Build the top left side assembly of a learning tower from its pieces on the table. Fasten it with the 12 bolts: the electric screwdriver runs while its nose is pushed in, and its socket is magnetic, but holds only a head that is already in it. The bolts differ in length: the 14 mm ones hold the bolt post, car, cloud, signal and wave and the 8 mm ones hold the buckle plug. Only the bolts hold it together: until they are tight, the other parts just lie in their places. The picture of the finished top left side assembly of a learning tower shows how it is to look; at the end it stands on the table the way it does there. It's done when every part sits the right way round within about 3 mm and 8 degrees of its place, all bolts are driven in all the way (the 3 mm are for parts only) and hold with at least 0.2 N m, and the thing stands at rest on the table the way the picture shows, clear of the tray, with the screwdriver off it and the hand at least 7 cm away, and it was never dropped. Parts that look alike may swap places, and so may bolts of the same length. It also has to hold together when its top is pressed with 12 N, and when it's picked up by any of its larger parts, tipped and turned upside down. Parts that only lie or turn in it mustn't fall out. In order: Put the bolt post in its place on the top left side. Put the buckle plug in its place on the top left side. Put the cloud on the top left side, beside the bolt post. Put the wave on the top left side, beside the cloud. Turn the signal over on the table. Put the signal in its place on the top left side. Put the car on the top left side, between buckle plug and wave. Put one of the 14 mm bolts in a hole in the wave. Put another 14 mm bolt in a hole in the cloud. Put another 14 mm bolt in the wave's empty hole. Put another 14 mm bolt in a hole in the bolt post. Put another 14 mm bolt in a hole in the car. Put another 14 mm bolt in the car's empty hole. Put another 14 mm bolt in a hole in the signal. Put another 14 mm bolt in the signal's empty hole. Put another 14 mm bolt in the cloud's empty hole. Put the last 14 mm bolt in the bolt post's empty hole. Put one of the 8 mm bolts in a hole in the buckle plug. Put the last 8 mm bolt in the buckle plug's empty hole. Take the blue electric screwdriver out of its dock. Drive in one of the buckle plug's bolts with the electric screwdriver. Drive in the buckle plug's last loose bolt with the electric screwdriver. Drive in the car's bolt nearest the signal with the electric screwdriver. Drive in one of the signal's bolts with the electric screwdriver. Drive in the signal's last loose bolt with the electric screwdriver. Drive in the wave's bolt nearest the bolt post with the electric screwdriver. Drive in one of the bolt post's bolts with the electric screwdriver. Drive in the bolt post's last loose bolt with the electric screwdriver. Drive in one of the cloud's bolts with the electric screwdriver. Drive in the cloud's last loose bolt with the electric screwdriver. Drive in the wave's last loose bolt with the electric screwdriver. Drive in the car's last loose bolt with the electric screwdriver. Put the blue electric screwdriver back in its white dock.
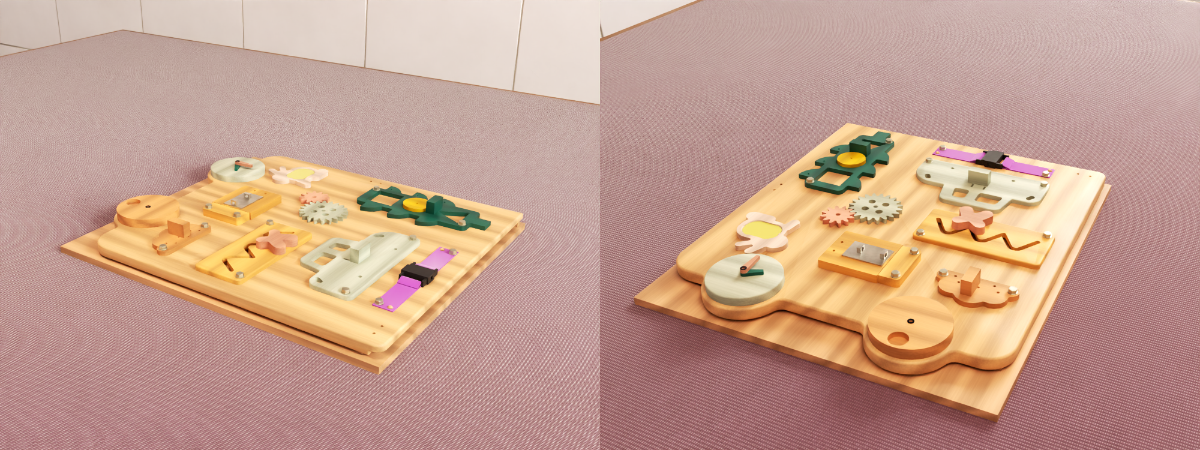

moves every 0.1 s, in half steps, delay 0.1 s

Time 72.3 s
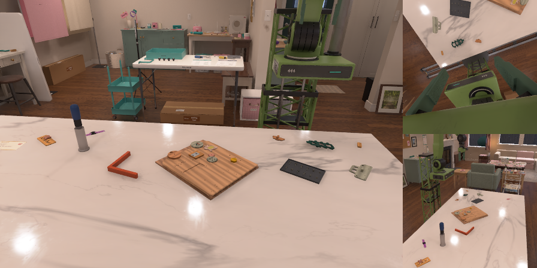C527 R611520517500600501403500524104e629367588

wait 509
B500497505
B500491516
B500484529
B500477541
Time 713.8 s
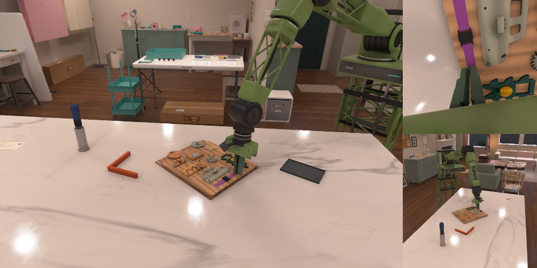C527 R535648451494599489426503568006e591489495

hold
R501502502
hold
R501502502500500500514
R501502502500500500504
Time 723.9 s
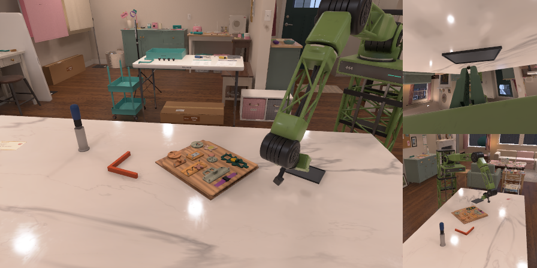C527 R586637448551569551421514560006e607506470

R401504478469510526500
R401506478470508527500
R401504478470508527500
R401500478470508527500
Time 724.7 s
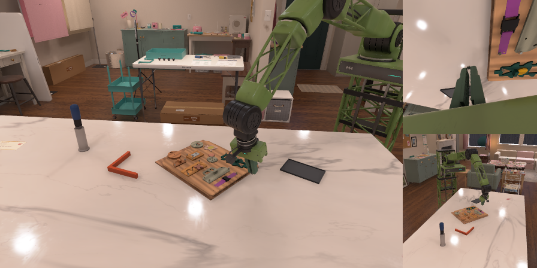C527 R543638440521597510424509565006e595497486

R399506479477506527500
R403510478477506527500
R413514482481504525500
R432526488486504522500
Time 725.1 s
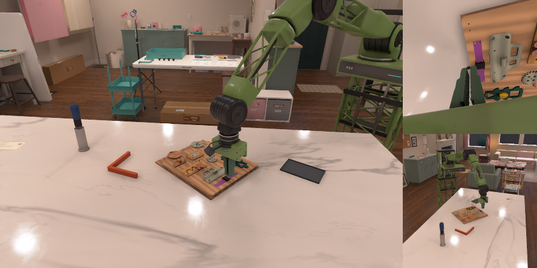C527 R522640436502600494426505567006e590501491

R453532491490504517500
R475526495492502510500
R492516498
hold
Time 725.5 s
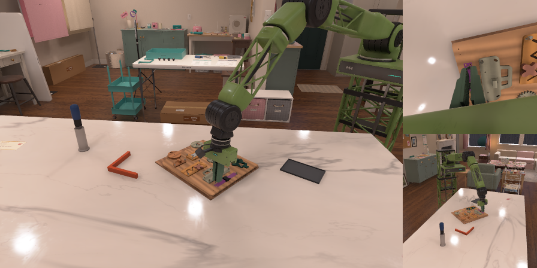C527 R515645435494599489427503568006e588505492

hold
hold
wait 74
R498502501
R498506501
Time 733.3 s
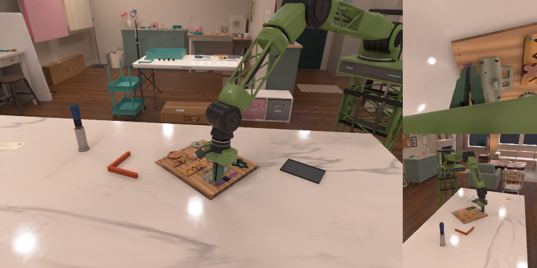C527 R515645435494599489427503568006e588505492

R498508501
R501508502
R501506502
R500504500
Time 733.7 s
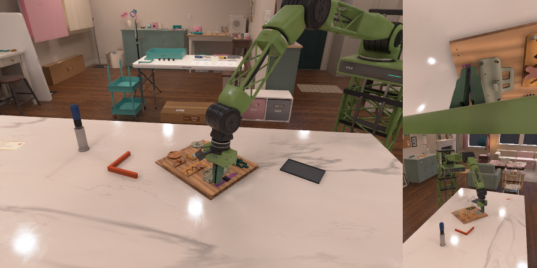C527 R515647435494599489427503568006e588506492

R500504500
R500504500
R500504500
R500504500
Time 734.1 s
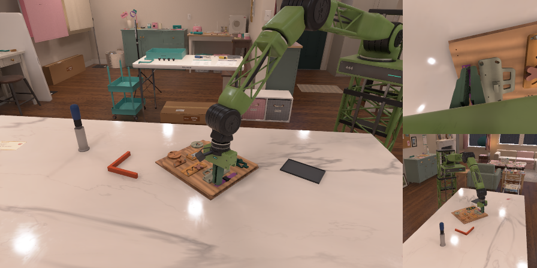C527 R515648435494599489427503568006e588507492

R500506500
hold
R500504500
hold
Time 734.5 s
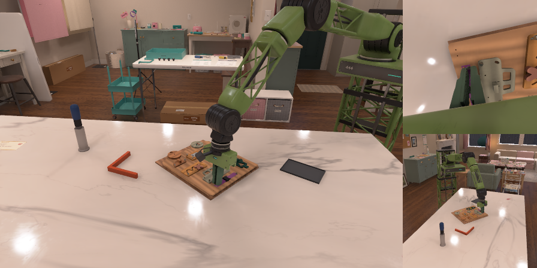C527 R515648435494599489427503568006e588507492

hold
hold
hold
hold
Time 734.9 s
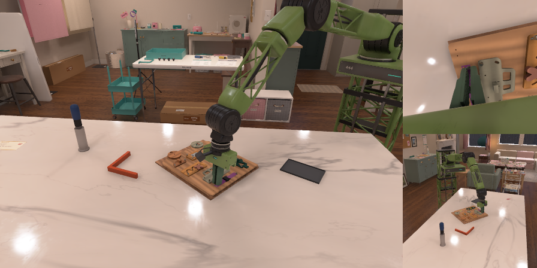C527 R515648435494599489427503568006e588507492

hold
hold
hold
hold
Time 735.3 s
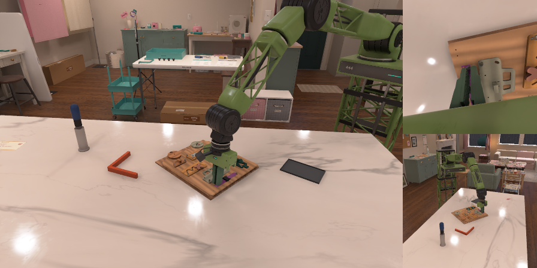C527 R515648435494599489427503568006e588507492

hold
hold
hold
hold
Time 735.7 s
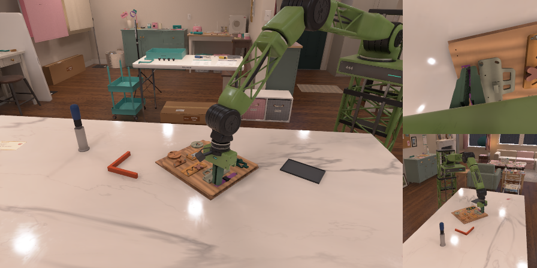C527 R515648435494599489427503568006e588507492

hold
hold
hold
hold
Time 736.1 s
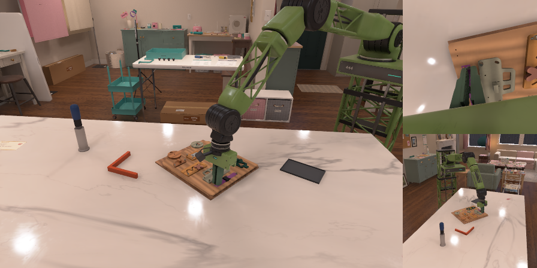C527 R515648435494599489427503568006e588507492

hold
hold
hold
hold
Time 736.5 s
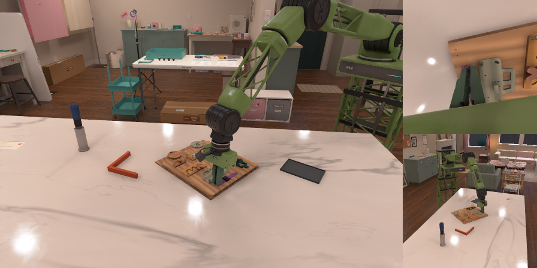C527 R515648435494599489427503568006e588507492

hold
hold
hold
hold
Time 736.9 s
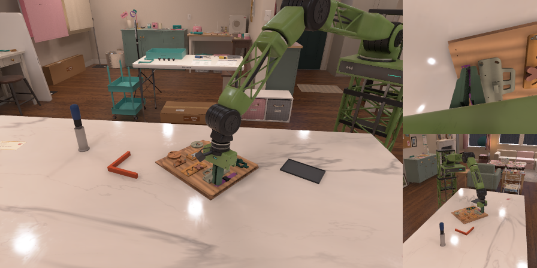C527 R515648435494599489427503568006e588507492

hold
hold
hold
hold
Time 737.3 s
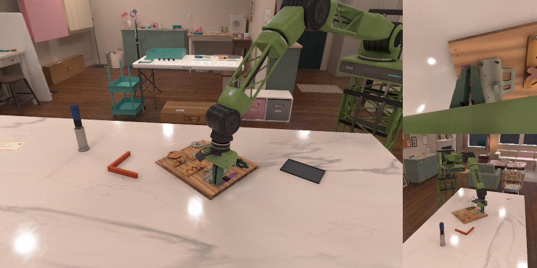C527 R515648435494599489427503568006e588507492

hold
hold
hold
hold
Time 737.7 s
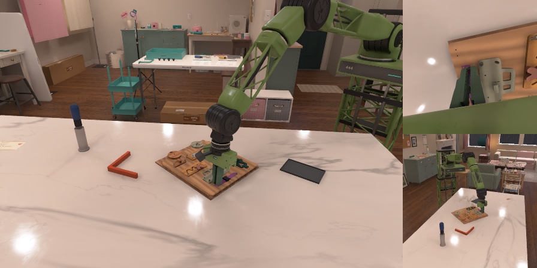C527 R515648435494599489427503568006e588507492

hold
hold
hold
hold
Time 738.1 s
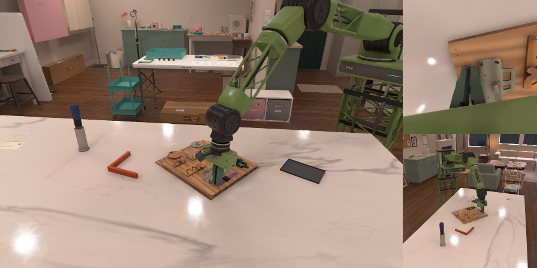C527 R515648435494599489427503568006e588507492

hold
hold
hold
hold
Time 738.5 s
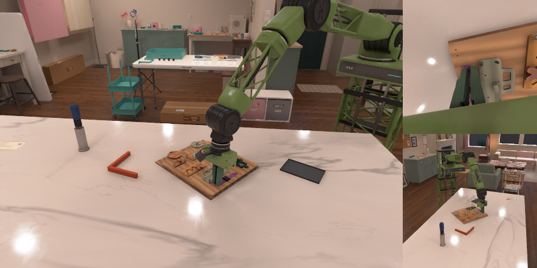C527 R515648435494599489427503568006e588507492

hold
hold
hold
hold
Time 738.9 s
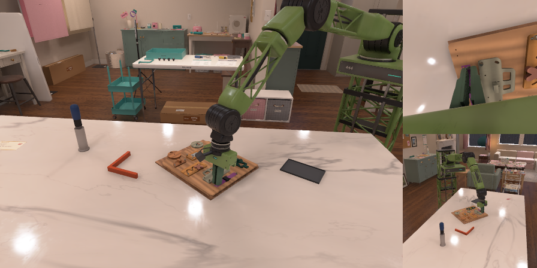C527 R515648435494599489427503568006e588507492

hold
hold
hold
hold
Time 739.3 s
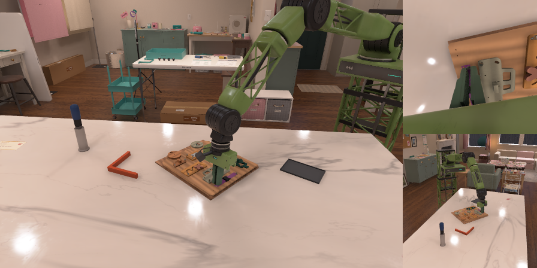C527 R515648435494599489427503568006e588507492

hold
hold
hold
hold
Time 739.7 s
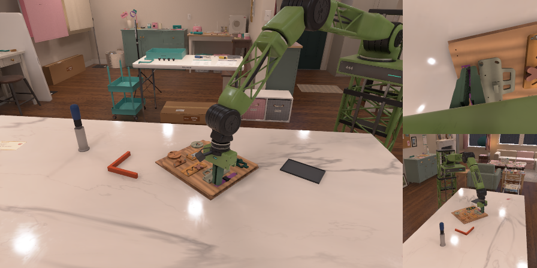C527 R515648435494599489427503568006e588507492

hold
hold
hold
hold
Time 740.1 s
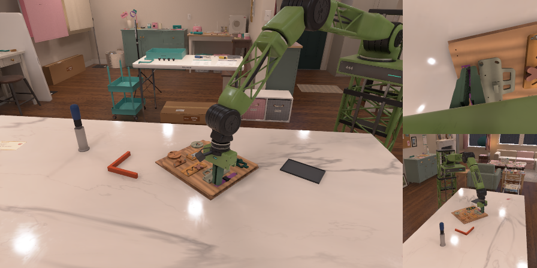C527 R515648435494599489427503568006e588507492

hold
hold
hold
hold
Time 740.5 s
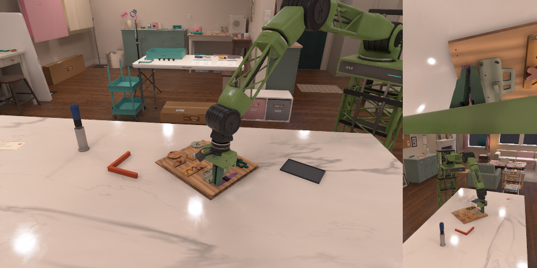C527 R515648435494599489427503568006e588507492

hold
hold
hold
hold
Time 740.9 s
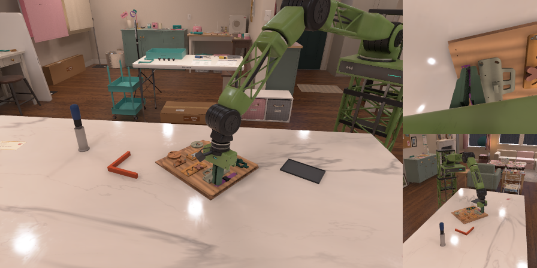C527 R515648435494599489427503568006e588507492

hold
hold
hold
hold
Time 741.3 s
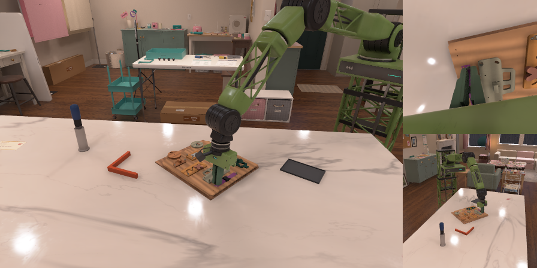C527 R515648435494599489427503568006e588507492

hold
hold
hold
hold
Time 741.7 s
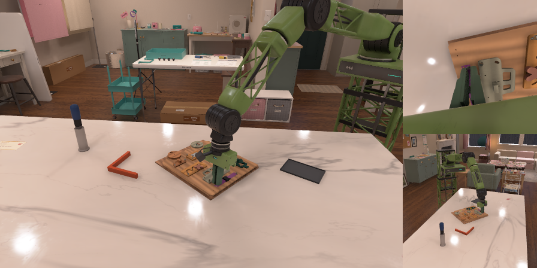C527 R515648435494599489427503568006e588507492

hold
hold
hold
hold
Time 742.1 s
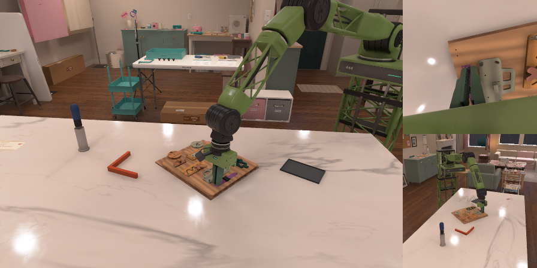C527 R515648435494599489427503568006e588507492

hold
hold
hold
hold
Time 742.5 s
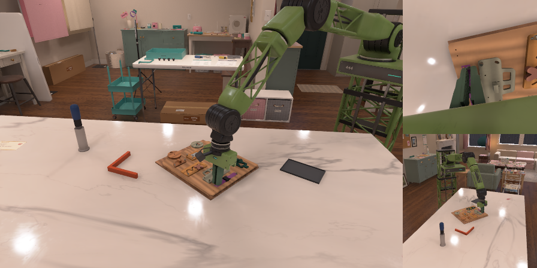C527 R515648435494599489427503568006e588507492

hold
hold
hold
hold
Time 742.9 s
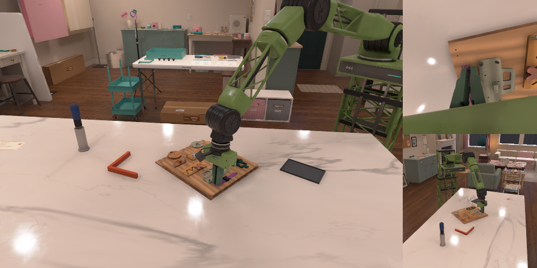C527 R515648435494599489427503568006e588507492

hold
hold
hold
hold
